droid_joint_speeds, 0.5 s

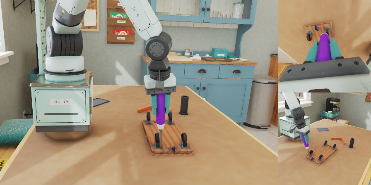R joints 69 38 37 122 -17 28 -111, 338 -238 179, 12 20 -97, -99 4 -12, 32. Camera 144 -1026 453, 14 95 -26, 99 -14 4

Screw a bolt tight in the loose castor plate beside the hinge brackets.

[-0.01, 0.02, -0.01, -0.01, -0.01, -0.01, 0.00, 1.00]
